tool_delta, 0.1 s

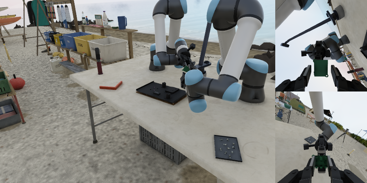R 264 363 1116, -3 26 -96, -87 -48 -10, 29. L 257 381 1075, 3 -26 97, -50 83 24, 51. Camera 590, -2 41 91, 100 6 0

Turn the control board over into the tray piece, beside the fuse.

R500500500500500500490 L500499496
